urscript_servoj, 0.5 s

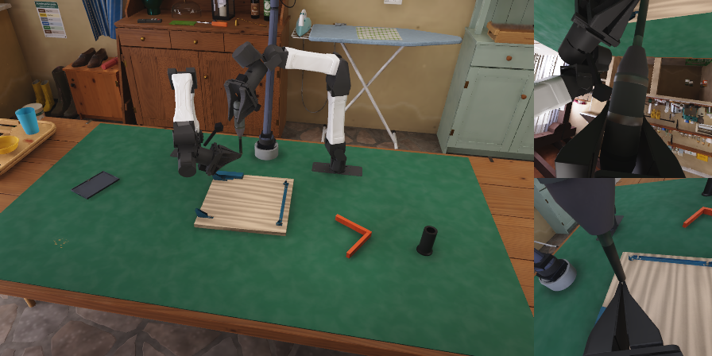R joints 18 13 112 67 28 76, 273 -52 157, -37 80 -47, 91 41 -1, 1. L joints 69 3 75 51 127 26, 289 -52 306, 79 -36 -50, 42 91 1, 35. Camera 1441 267 916, -80 -15 -58, -18 98 0
servoj([0.3138, 0.2292, 1.9554, 1.1726, 0.4972, 1.3346]) # right
rq_move(250) # right
servoj([1.2054, 0.0591, 1.3105, 0.8833, 2.2228, 0.4468]) # left
rq_move(137) # left

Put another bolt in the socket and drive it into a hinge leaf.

servoj([0.3141, 0.2311, 1.9527, 1.1741, 0.4907, 1.3384]) # right
rq_move(255) # right
servoj([1.2085, 0.0345, 1.3399, 0.8727, 2.2269, 0.4511]) # left
rq_move(171) # left
